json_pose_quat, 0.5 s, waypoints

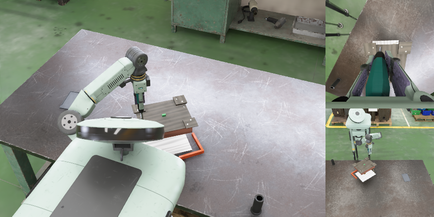R 607 172 331, 0 -1 -100, 81 59 -1, 27. Base. Camera -468 -399 1448, 67 29 -69, 39 -92 -1
{"arm": {"position": [0.607, 0.172, 0.331], "rotation": [0.001, 0.455, 0.890, -0.005], "gripper": 0.027}, "base": [0.000, 0.000, 0.000]}

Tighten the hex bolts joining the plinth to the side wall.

{"arm": {"position": [0.607, 0.172, 0.333], "gripper": 0.000}}
